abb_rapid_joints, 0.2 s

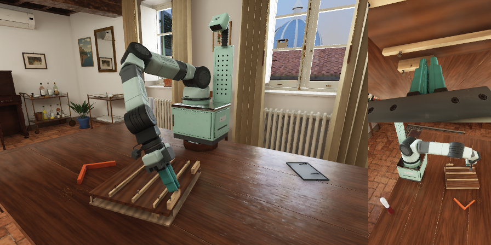R joints 15 74 48 85 -31 37 -74, 511 202 74, -9 45 -89, -97 -24 -2, 7. Camera 928 534 406, -80 -55 -24, -57 82 -1
MoveAbsJ [15.1,73.6,47.9,85.3,-30.9,37.3,-73.8], vmax, fine, tool0;
g_MoveTo 6.5;

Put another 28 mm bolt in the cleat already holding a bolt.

MoveAbsJ [15.0,73.9,47.8,85.1,-31.0,37.1,-73.9], vmax, fine, tool0;
g_MoveTo 7.3;
